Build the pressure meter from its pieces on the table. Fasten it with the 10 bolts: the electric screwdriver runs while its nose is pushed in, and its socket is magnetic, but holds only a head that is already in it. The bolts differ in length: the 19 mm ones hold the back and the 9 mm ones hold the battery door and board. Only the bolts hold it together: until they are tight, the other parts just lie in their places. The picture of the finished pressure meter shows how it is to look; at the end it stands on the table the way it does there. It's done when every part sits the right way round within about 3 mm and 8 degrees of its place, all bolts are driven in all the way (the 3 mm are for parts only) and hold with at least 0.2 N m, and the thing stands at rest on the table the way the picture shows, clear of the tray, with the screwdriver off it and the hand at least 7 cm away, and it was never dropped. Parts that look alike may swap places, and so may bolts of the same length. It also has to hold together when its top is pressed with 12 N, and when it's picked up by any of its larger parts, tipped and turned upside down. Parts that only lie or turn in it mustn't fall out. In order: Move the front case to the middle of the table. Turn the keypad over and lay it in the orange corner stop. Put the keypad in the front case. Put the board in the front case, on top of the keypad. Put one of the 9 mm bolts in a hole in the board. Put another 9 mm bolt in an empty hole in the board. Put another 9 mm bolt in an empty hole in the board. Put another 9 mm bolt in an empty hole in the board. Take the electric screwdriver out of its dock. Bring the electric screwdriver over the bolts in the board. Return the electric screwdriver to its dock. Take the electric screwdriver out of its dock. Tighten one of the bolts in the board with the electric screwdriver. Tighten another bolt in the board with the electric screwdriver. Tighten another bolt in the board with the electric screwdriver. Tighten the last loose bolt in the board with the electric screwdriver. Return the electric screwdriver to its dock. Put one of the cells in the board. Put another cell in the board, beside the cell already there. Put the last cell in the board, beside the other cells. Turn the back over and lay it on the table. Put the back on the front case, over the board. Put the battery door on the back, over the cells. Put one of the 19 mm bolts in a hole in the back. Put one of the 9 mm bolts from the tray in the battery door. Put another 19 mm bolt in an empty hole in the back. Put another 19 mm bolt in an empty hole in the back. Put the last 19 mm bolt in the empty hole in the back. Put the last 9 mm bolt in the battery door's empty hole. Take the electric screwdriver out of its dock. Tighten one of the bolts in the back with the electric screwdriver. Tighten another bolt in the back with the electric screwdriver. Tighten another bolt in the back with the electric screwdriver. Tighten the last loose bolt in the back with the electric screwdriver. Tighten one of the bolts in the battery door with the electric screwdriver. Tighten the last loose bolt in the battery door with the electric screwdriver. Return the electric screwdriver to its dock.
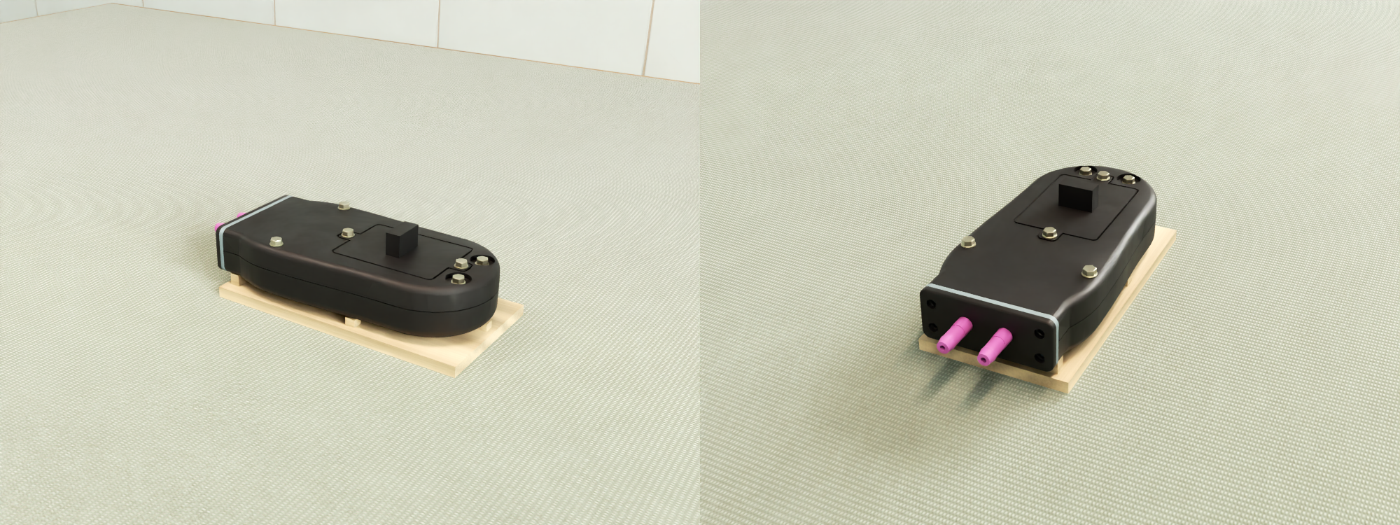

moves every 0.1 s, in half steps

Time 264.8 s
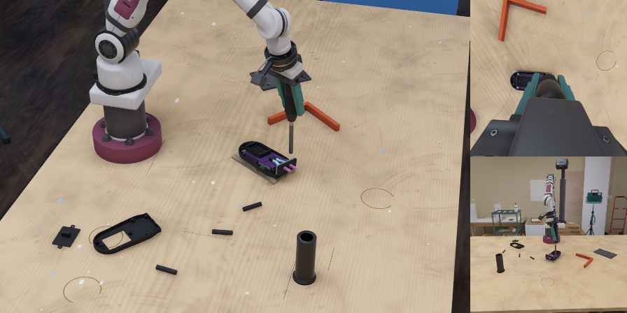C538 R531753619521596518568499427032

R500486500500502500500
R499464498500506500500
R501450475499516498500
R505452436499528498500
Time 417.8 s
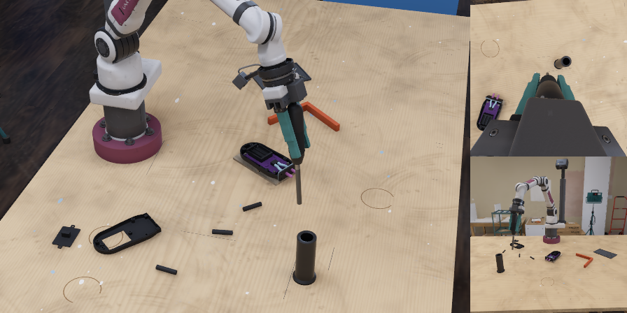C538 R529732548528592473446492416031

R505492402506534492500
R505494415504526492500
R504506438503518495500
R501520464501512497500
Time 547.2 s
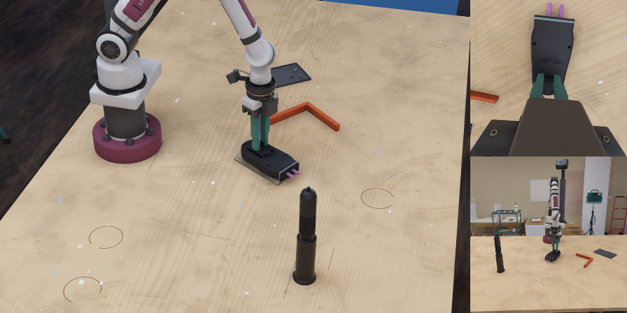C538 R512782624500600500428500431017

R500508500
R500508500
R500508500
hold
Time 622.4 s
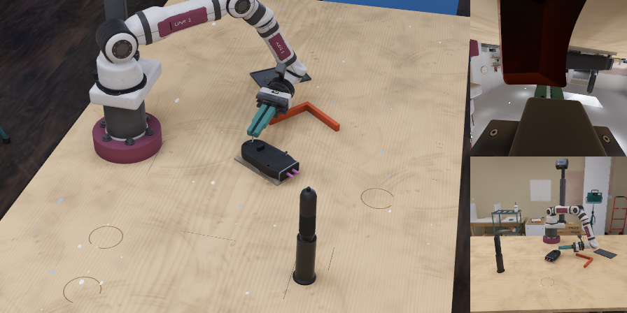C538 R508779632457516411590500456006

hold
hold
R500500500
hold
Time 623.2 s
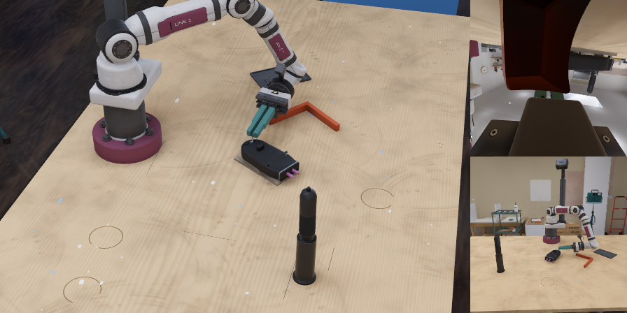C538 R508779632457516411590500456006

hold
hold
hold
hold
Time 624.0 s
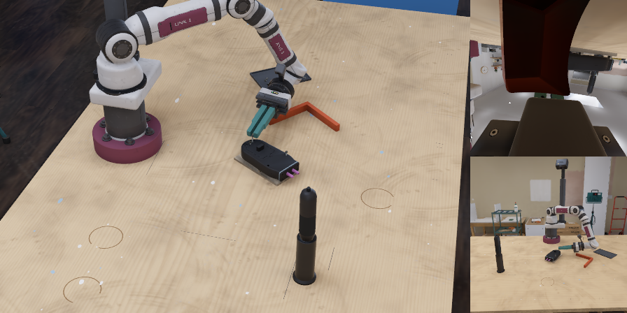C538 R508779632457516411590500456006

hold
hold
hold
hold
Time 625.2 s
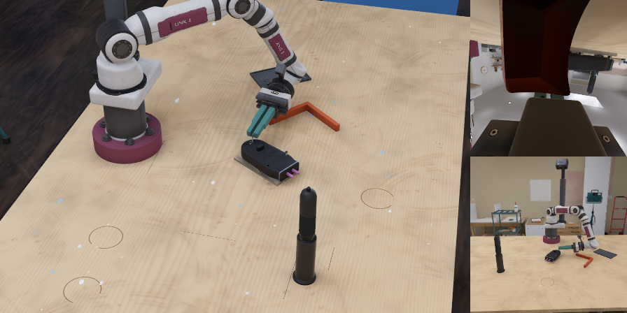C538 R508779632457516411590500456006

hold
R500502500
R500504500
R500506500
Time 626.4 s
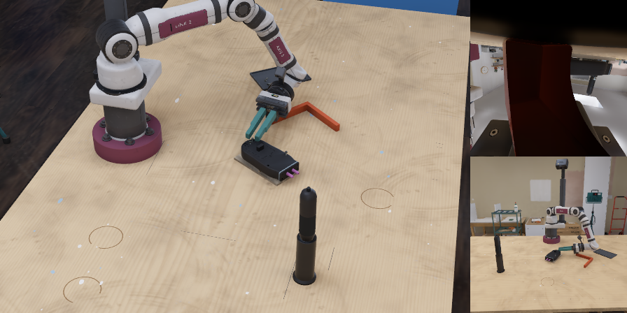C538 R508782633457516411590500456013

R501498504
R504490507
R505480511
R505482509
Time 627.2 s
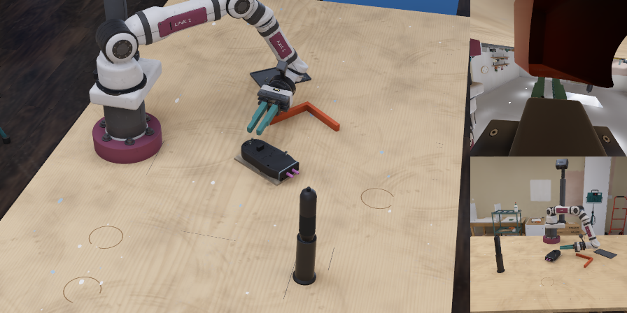C538 R509778634457516411590500456013

hold
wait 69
R500500500500500500497
R509494510504500492500
R522486525506500479507
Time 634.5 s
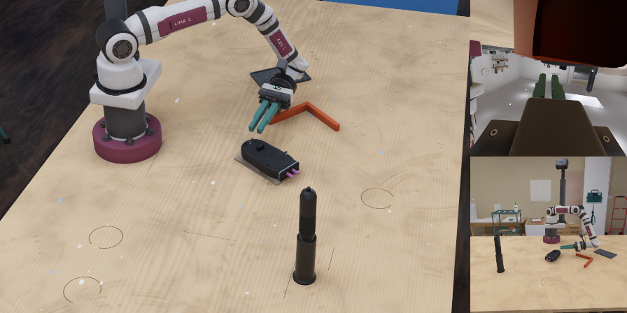C538 R510778636457519412590498456010

R536482543512502463500
R549486558516506451500
R556492564519510446500
R554498565518514444500
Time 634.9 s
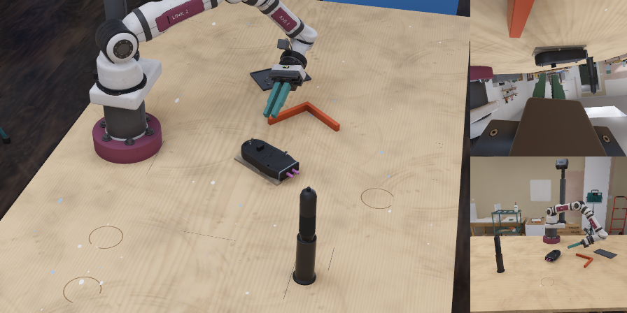C538 R520775648464543417582472450010

R551502564520518443500
R549506564521522445500
R545504565521524447500
R542504567522526449500
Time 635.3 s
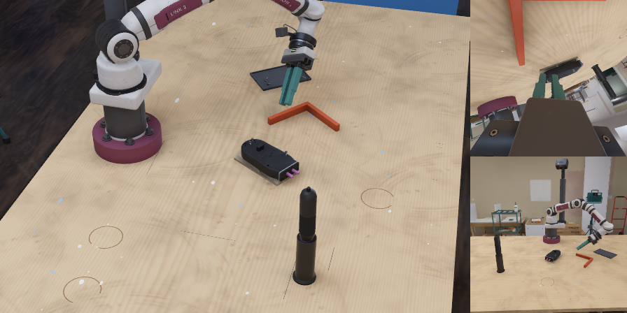C538 R530776661473566430558453433010

R538504568524530451500
R534506569526534454500
R530506570526538456500
R529510573527540460500
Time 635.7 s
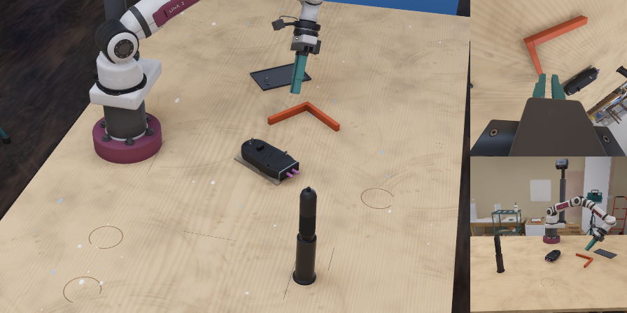C538 R536777676482584448523453415010

R528510577528542462500
R527510580529544466500
R524512583530546470500
R524514585532548473500
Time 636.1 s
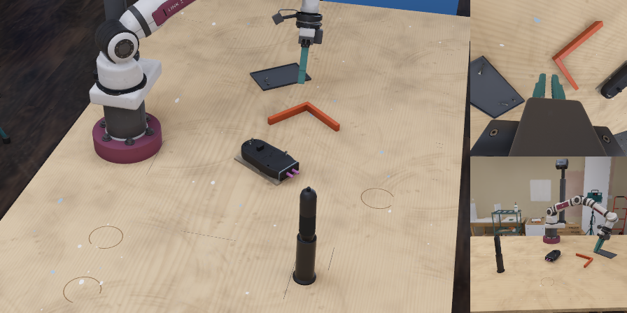C538 R541779693491595471484469406010

R520514590532550475500
R515516596531550478500
R511514595530544482500
R508514587526534488500
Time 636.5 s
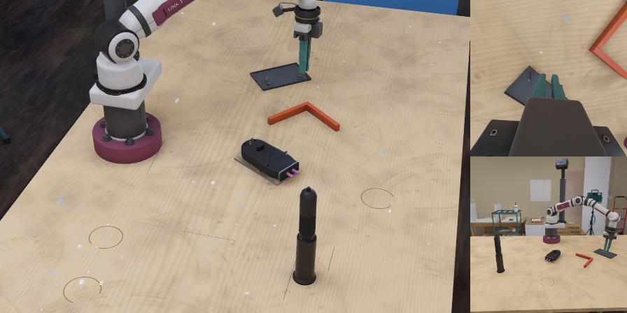C538 R544782712498600492451492413010

R504520568519524494500
R498528542512516498500
R494524523508508500500
hold
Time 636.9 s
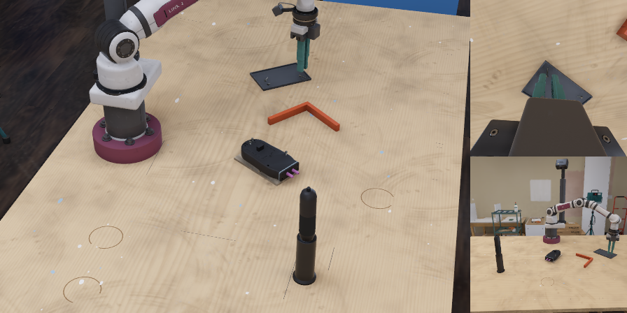C538 R544786720499600500442499418010

R501504502
hold
hold
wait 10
R493506504500502500500
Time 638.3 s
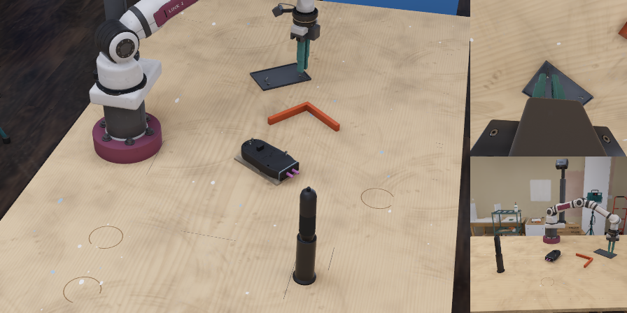C538 R544787720500600500443500418010

R485518513
R486524515498502501500
R492522509
R499516503
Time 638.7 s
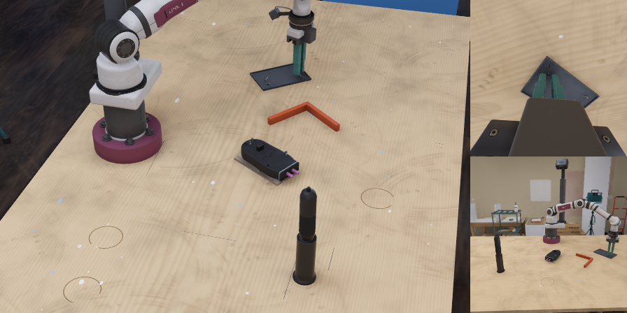C538 R542791722499600499441499419010

R500514500
R500510500
R500504500500500500490
hold
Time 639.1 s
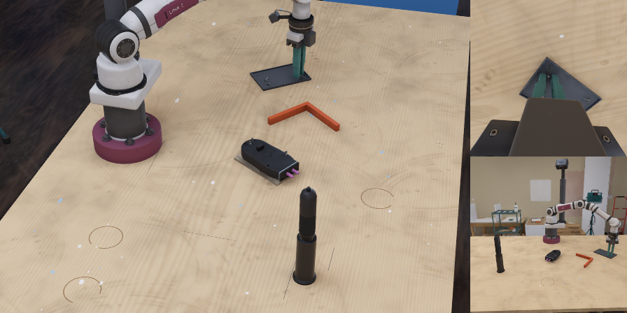C538 R541793722499600499441499419010

hold
hold
hold
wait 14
R500496500502500499500
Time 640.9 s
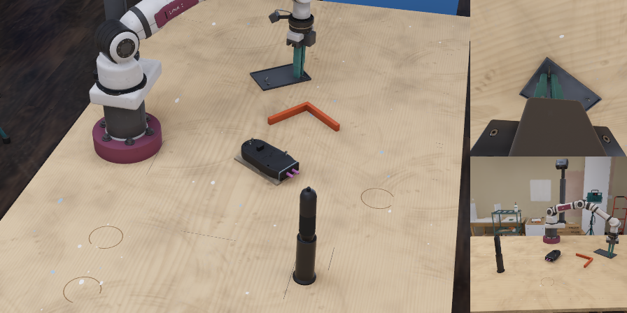C538 R541793722499600499441499419006

R497478497504502501500
R494460487507504502500
R487456458513508507500
R480462429518512511500
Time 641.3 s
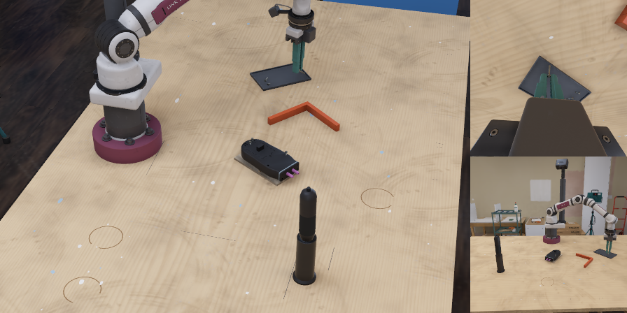C538 R540785717497600507438504422006

R474470410523514514500
R472474404526516515500
R474476403528520516500
R478478402531520518500
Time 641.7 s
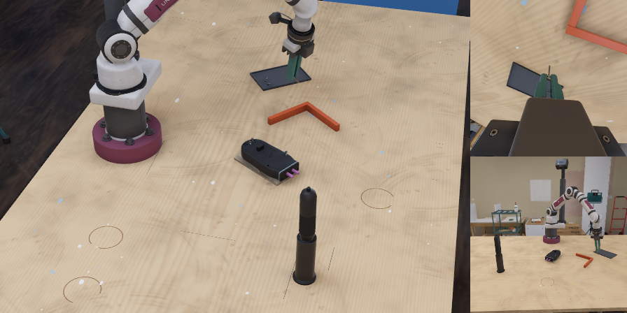C538 R535780697490596528428513432006

R480480402533522517500
R477480400535522518500
R474480401535522518500
R472480402538524520500
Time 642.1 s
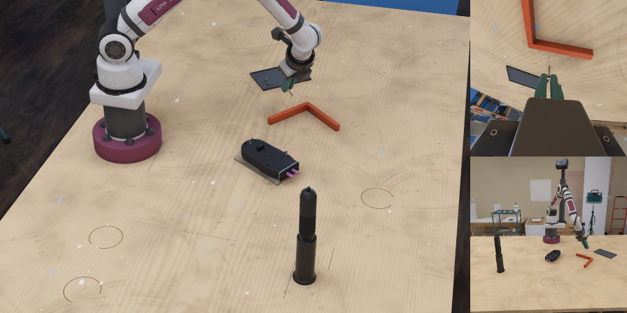C538 R530775676486584553416519449006

R472482402539524519500
R474484403539524519500
R477484407539524519500
R480484408539524519500
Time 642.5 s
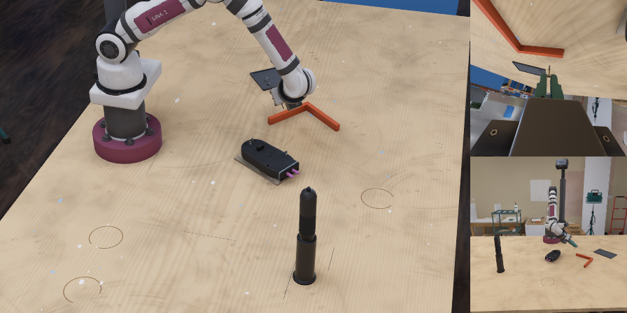C538 R525771656489563577406518471006

R481484405539522519500
R481484405537522518500
R481488403537522518500
R478494402534522517500
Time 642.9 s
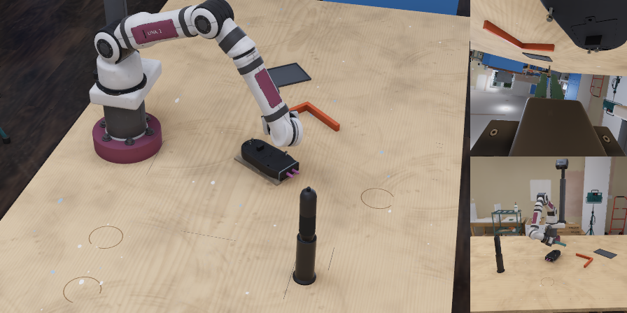C538 R521768636496539592401511491006

R477498400532520515500
R479500400531518513500
R484504402527516513500
R487510412523514512500
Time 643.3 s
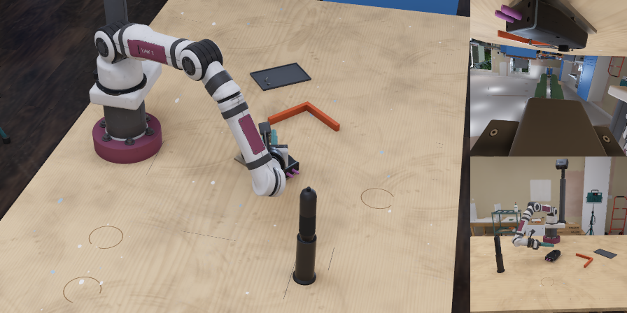C538 R517768616505520598400502505006

R493522435519512509500
R496534461514510506500
R500538481508506504500
R501534491
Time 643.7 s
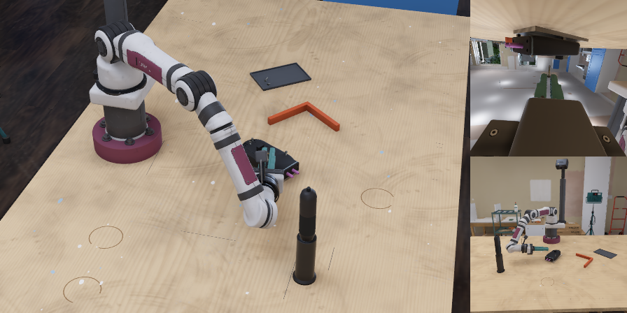C538 R516775608510511599401498510006

R501522497
hold
hold
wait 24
R500502500
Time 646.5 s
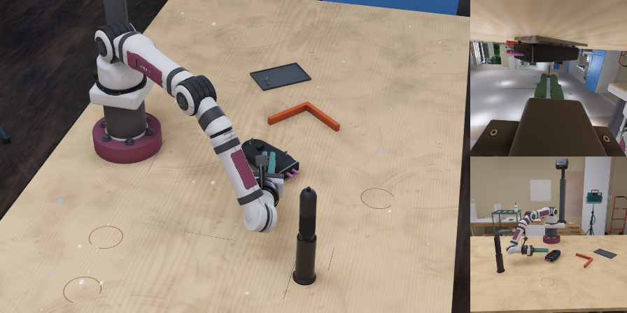C538 R517777608510511599401497511006

R499506503502502499500
R499510503
hold
R500504500
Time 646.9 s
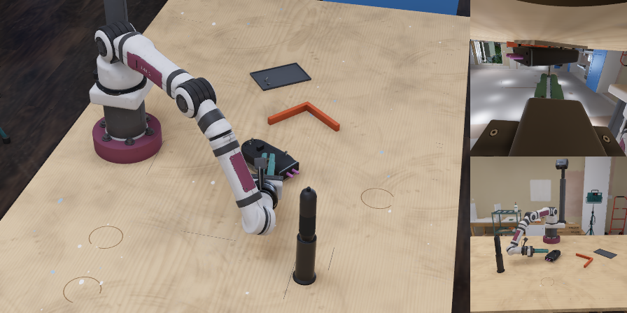C538 R516778609511510599401498512006

hold
hold
hold
R498500501
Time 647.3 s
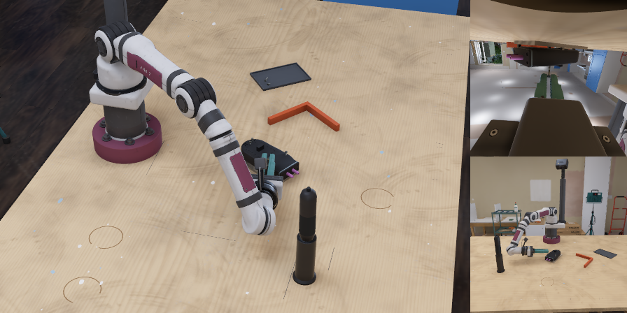C538 R516778609511511599401498512006

hold
R499500498
hold
R502502499
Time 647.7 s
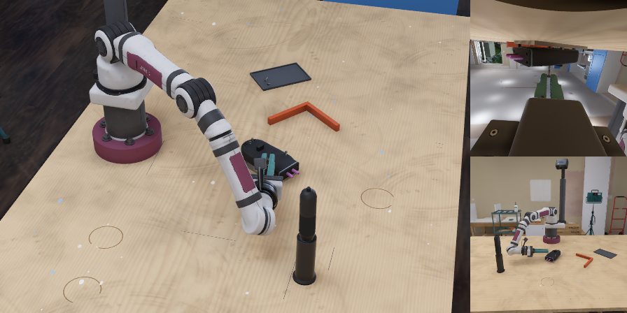C538 R516778609511510599401498512006

hold
hold
R500500500
hold
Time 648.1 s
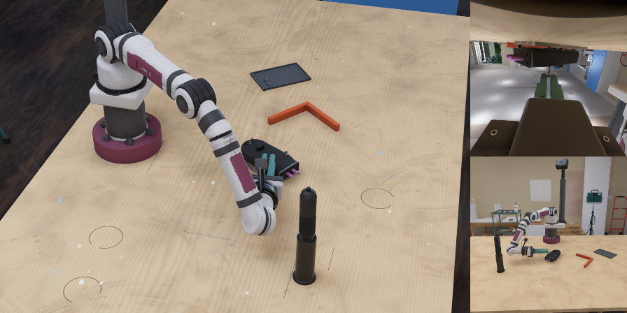C538 R517778609511511599401498511006

R498502501
hold
R500502500
hold
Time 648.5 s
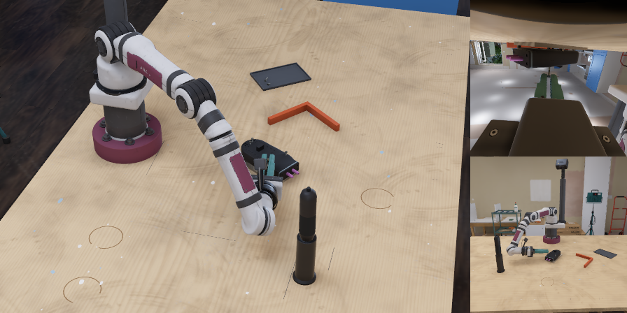C538 R516779609511511599401498512006

hold
hold
hold
hold
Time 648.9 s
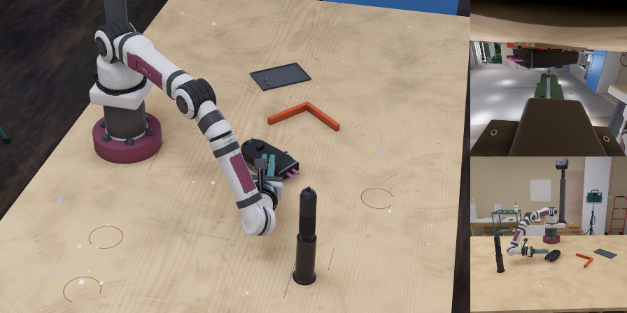C538 R516779609511511599401498512006

hold
hold
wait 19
R500502500
R500506500
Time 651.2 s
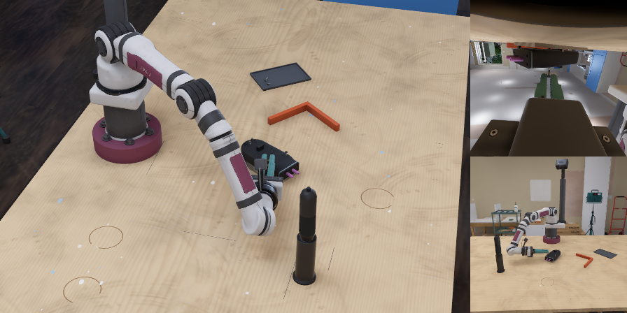C538 R516779609511511599401498512006

R500508500
R500508500
R500506500
R500506500
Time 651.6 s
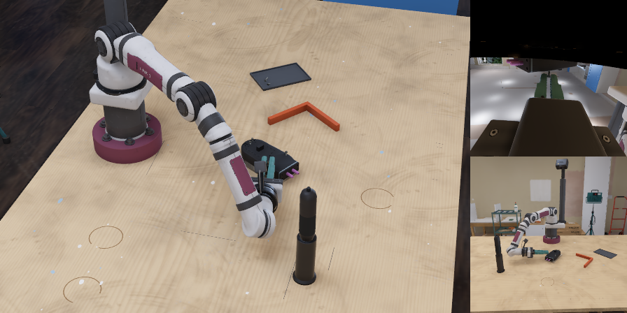C538 R516780609511510599401498511006

hold
R500502500500500500514
R500500500500500500507
hold
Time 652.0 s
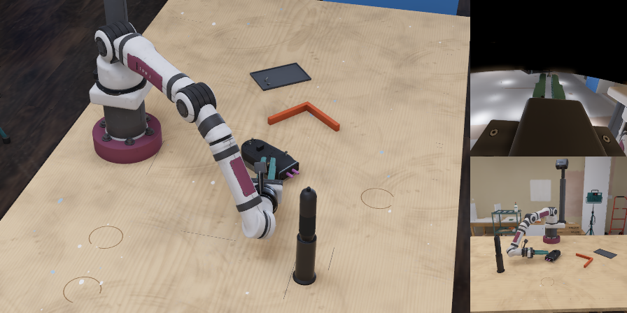C538 R516781609511511599401498511017

hold
hold
hold
hold
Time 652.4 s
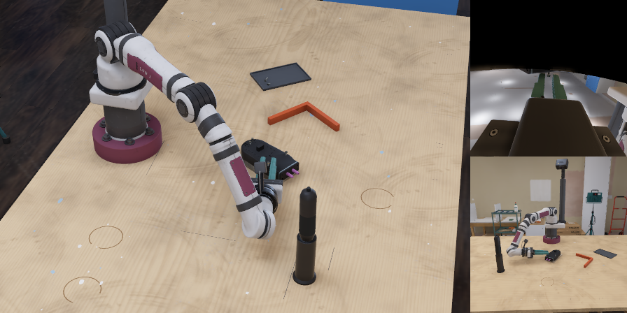C538 R516781609511511599401498511013

R499500498
R498498494
R499488490
R498478488
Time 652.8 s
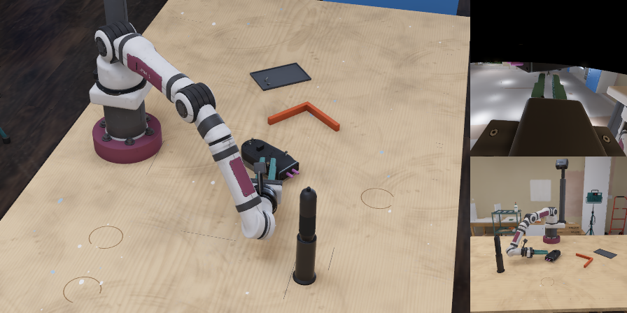C538 R516780608511511599401498512013

R500484492
hold
R500498500
hold
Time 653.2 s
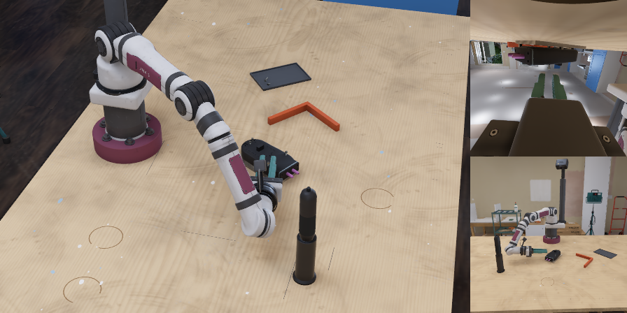C538 R516778607511511599401498511013

hold
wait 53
R501498502499498498497
R498488513500492494500
R497480530498486486507
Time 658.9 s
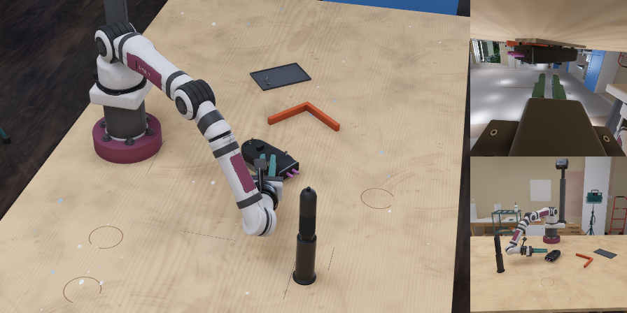C538 R516777608509511599400500509010

R493480565495474476500
R491484593492464467500
R492486601490456461500
R492488597491454459500
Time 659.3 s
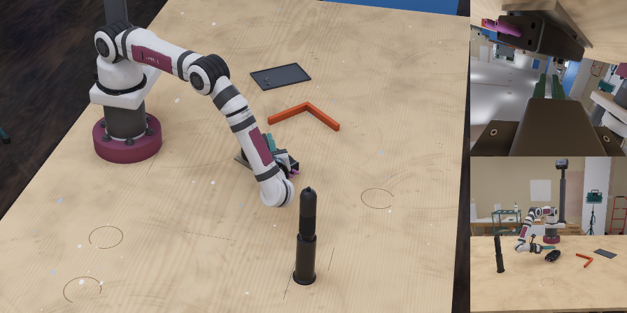C538 R514773624489516598403521486010

R494492590491452457500
R495496585491454457500
R496500581491454459500
R498504574491454459500
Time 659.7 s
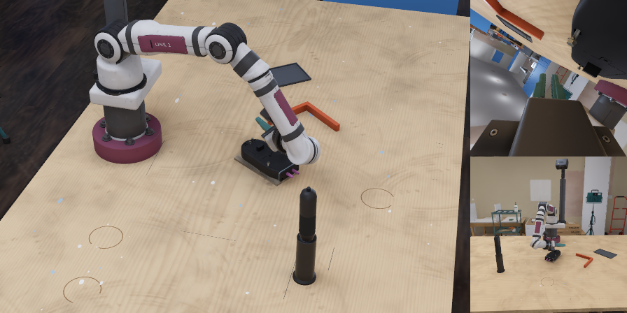C538 R513772642465530589424546454010

R497508570489454457500
R496508568489454457500
R498506568491454457500
R502504566491454457500
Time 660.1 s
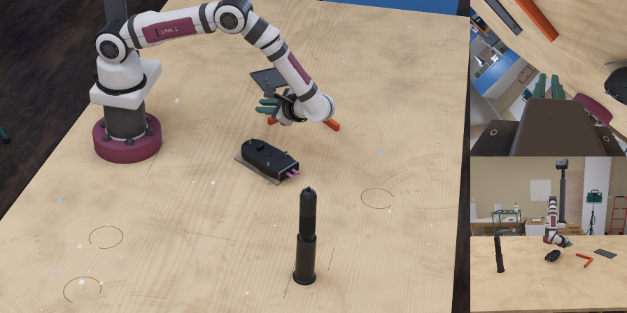C538 R513774657449549571460560430010

R503504564491456457500
R503506564491456459500
R503506564491456459500
R504506566489456457500
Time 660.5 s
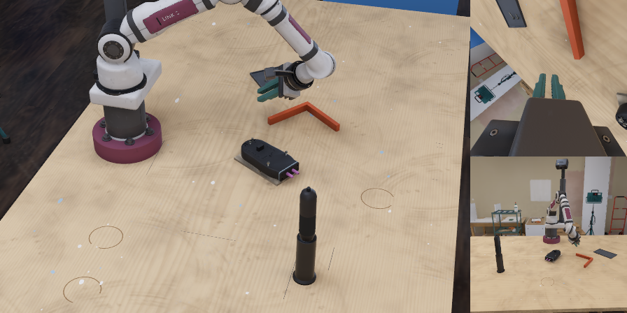C538 R513775670447569550504560420010

R506506567489456457500
R509506569491454459500
R509508570491454459500
R510510572491456459500
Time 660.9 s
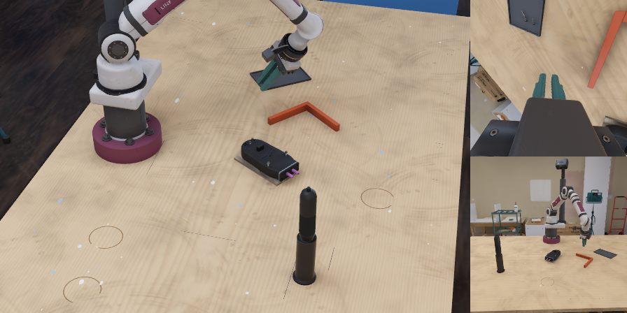C538 R515777685458587527547547425010

R511512576491456457500
R511516582491456457500
R515518588493456458500
R518518591494458460500
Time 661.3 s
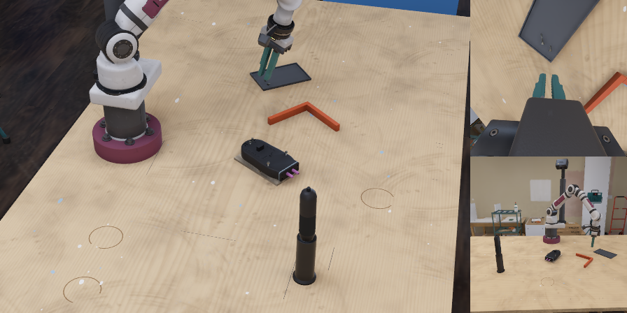C538 R517780702480597511580523444010

R517518589494466466500
R512518580496472472500
R506526553498480480500
R503530524500488485500
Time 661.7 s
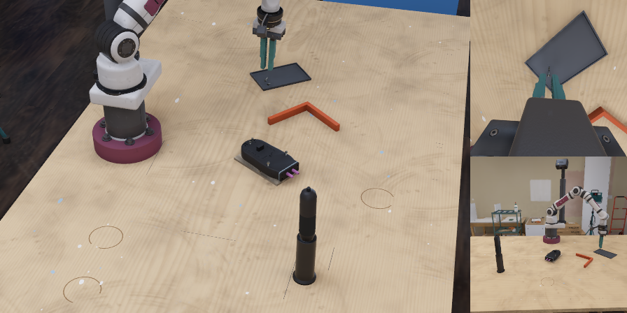C538 R520784718499600504593503463010

R502522508500494494500
hold
hold
hold
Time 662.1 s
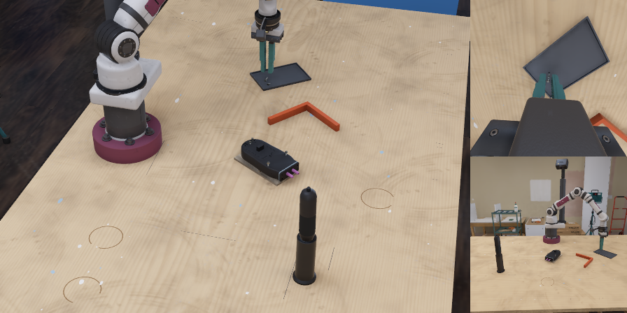C538 R520787719501600504594500465010

hold
hold
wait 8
R498504494499500498500
R495514485
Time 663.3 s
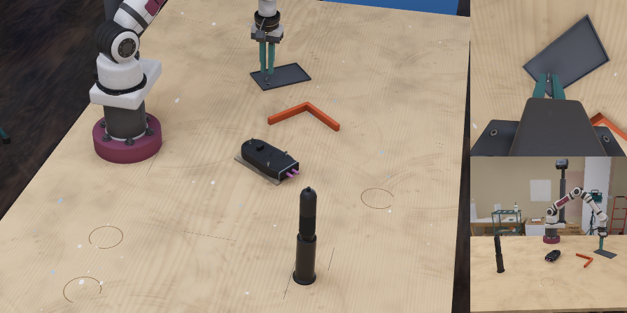C538 R520788718502600504594500465010

R493520483499500498500
R496520489
R499518496
R500516500
